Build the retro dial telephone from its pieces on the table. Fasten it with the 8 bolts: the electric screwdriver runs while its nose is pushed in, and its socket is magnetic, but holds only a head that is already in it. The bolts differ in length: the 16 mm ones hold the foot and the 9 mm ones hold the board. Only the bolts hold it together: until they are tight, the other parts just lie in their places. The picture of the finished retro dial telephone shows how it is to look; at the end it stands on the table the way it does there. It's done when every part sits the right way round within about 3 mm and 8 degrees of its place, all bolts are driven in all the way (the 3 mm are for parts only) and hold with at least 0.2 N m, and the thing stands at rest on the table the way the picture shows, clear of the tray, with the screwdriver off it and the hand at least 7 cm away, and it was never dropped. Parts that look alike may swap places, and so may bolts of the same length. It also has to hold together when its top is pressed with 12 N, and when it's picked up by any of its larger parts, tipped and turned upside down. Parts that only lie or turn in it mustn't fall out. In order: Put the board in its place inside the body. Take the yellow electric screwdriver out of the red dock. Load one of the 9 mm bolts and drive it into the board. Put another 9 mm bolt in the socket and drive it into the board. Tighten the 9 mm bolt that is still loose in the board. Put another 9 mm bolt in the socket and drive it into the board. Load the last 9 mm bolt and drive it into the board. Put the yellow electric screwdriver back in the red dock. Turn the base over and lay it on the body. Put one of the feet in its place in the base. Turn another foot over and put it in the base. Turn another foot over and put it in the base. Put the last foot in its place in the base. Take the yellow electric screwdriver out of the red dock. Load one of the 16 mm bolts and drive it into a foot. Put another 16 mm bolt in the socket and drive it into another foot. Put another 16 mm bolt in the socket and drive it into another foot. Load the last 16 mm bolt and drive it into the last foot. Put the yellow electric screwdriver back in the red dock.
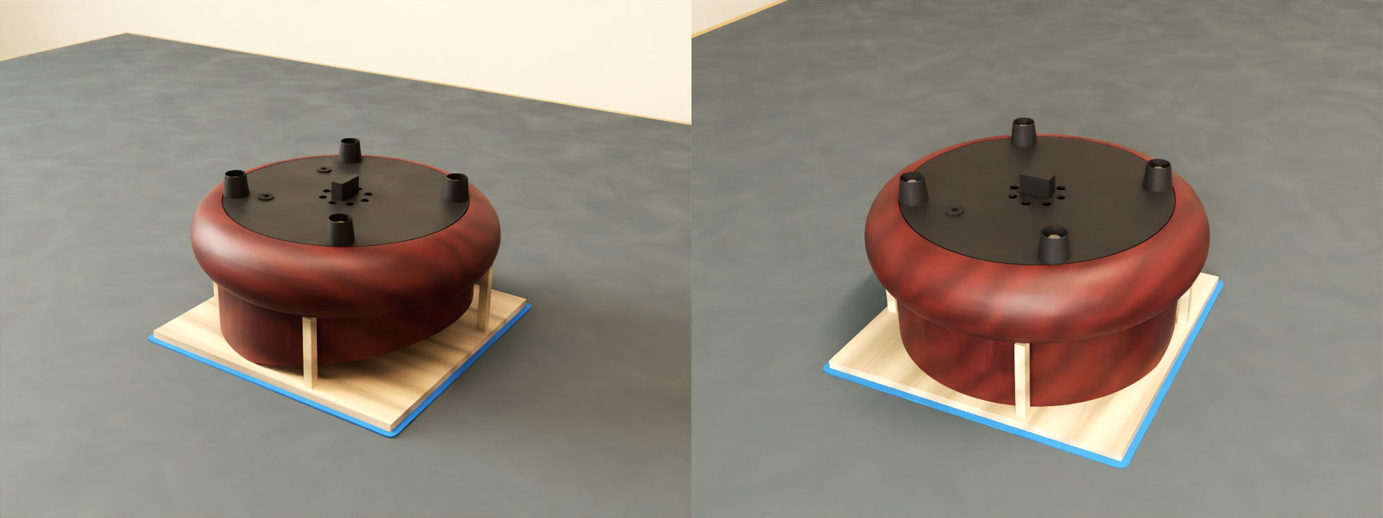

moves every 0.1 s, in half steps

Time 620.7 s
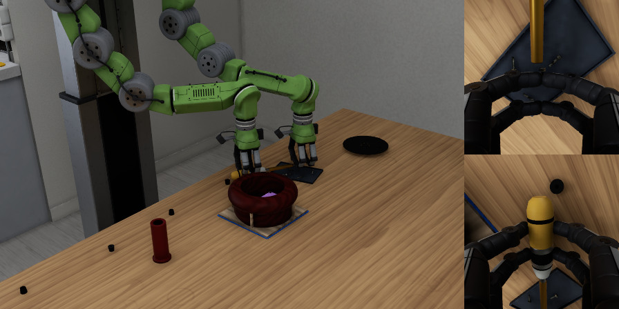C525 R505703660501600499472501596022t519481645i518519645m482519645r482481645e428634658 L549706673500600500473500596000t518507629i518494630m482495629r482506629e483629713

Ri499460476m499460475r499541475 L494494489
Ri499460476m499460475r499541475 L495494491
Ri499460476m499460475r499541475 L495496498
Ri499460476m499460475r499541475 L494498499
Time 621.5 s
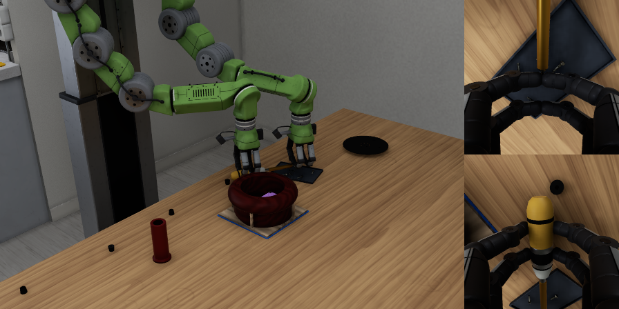C525 R505703660501600499472501596022t519481645i518519645m482519645r482481645e428634658 L547706672500600500473500596000t518507629i518494630m482495629r482506629e483629713

Ri499460476m499460475r499541475 L490498498
Ri499460476m499460475r499541475 L488500497
Ri499460476m499460475r499541476 L488498497i500513489
Ri499460476m499460475r499541475 L488498497
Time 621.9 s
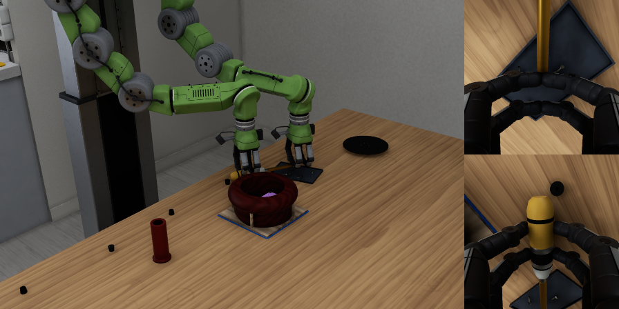C525 R505704659500600499472501596022t519480645i518519645m482519645r482481645e427634658 L546706671500600500473500596000t518507629i518493630m482495629r482506629e482630713

Ri499460476m499460475r499541476 L488498497
Ri499460476m499460475r499541476 L487500499
Ri499460476m499460475r499541476 L489500500
Ri499460476m499460475r499541476
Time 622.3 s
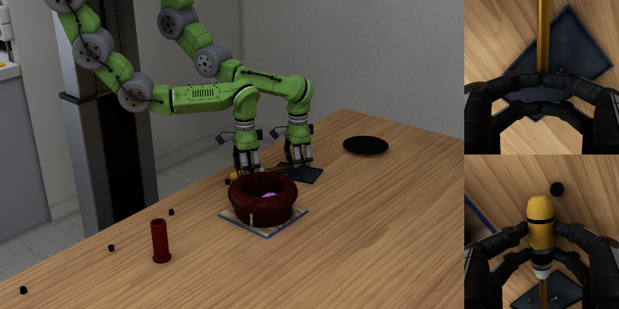C525 R505704659501600499472501596022t519480645i518518645m482519645r482481645e427635658 L545706671500600500473500596000t518507629i518494630m482495629r482506629e481630713

Ri499460476m499460475r499541476
Ri499460476m499460475r499541476 L496500500t500497499i500508494m500507496r500493496
Ri499460476m499460475r499541475 L497500501t500499500i500502499m500501500r500499500
Ri499460476m499460475r499541475 L497500501t500501500i500499500m500499500r500501500
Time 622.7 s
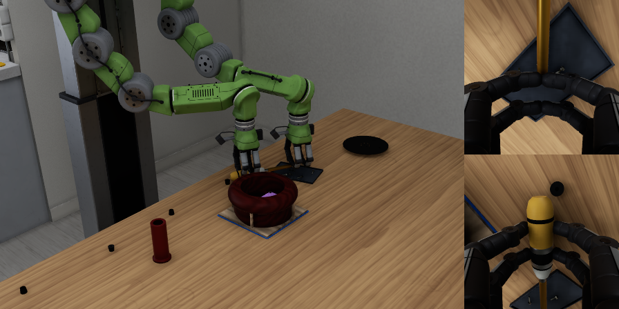C525 R505704659501600499472501596022t519480645i518518645m482519645r482481645e427635658 L545706671500600500473500596000t518507630i518493630m482494630r482507630e481630713

R499494502i499460476m499460475r499541476 Lt500502500i500498500m500498500r500502500
R496494500i499460476m499460475r499541476
R492494499i499460476m499460475r499541475 Li500498500
R486496496i499460476m499460475r499541475
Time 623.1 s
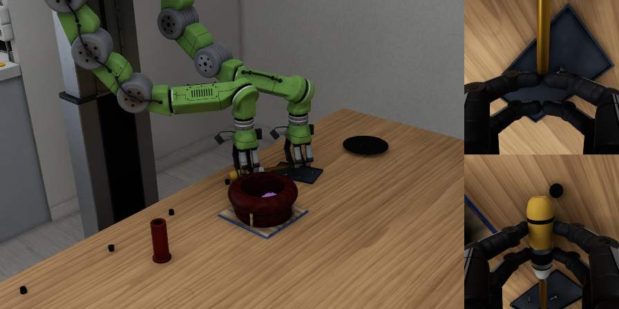C525 R504703659501600499472501596022t519480645i518518645m482519645r482481645e426635658 L545706671500600500473500596001t518509630i518491630m482493629r482508629e481630713

R482498496i499460476m499460475r499541475
R480498496i499460476m499460475r499541475
R483498494i499460476m499460475r499541475 Lt500501500i500499500m500498500r500501500
R486498496i499460476m499460475r499541475 Lt500501501m500498501r500501501
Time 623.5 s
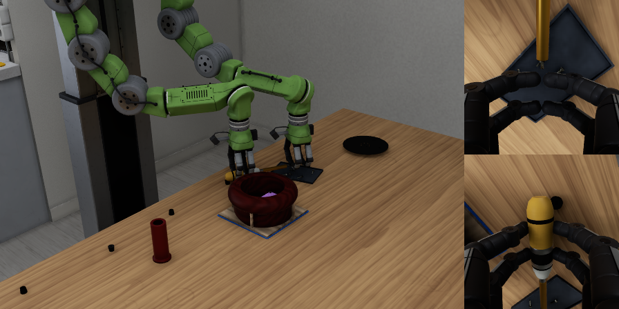C525 R500703658501600499472501596022t519480645i518518645m482519645r482481645e423636658 L545706671500600500473500596003t518509630i518491630m482492629r482509629e481630713

R488496497i499460476m499460475r499541475 Li500499501m500498501
R492496499i499460476m499460475r499541475 Lt500501501r500501501
Ri499460476m499460475r499541475
Ri499460476m499460475r499541475 Lm500499500
Ri499460476m499460475r499541475
Ri499460476m499460475r499541475
Ri499460476m499460475r499541475
Ri499460476m499460475r499541475
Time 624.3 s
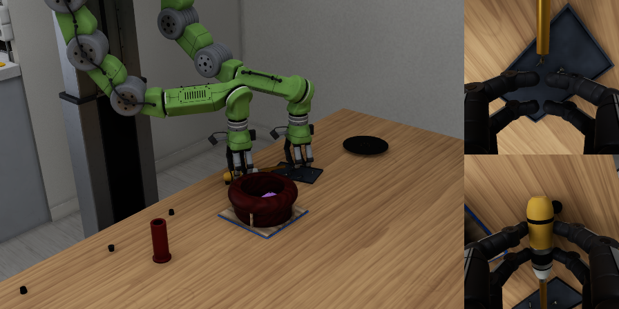C525 R500703658501600499472501596022t519480645i518518645m482519645r482481645e422637658 L545706671500600500473500596004t518510631i518490631m482490630r482510630e481630713

Ri499460476m499460475r499541475
Ri499460476m499460475r499541475
Ri499460476m499460475r499541475
Ri499460476m499460475r499541475
Ri499460476m499460475r499541475
Ri499460476m499460475r499541475
Ri499460476m499460475r499541475
Ri499460476m499460475r499541475
Ri499460476m499460475r499541475
Ri499460476m499460475r499541475
Ri499460476m499460475r499541475
Ri499460476m499460475r499541475
Ri499460476m499460475r499541475
Ri499460476m499460475r499541475
Ri499460476m499460475r499541475
Ri499460476m499460475r499541475
Ri499460476m499460475r499541475
Ri499460476m499460475r499541475
Ri499460476m499460475r499541475
Ri499460476m499460475r499541475
Ri499460476m499460475r499541475
Ri499460476m499460475r499541475
Ri499460476m499460475r499541475
Ri499460476m499460475r499541475
Ri499460476m499460475r499541475
Ri499460476m499460475r499541475
